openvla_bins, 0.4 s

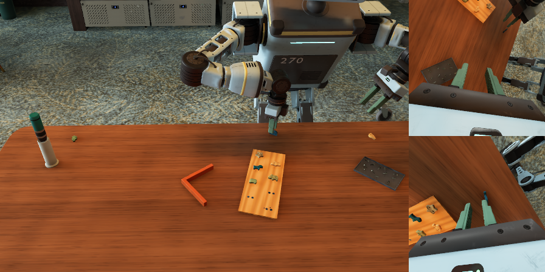R 270 -33 1384, 0 78 62, 47 -55 69, 24. L 564 -105 1210, -50 68 53, -17 -68 71, 40. Base. Camera 893, 0 -78 -63

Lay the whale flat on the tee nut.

136 128 147 128 127 127 56 128 128 128 128 128 128 93 128 128 128
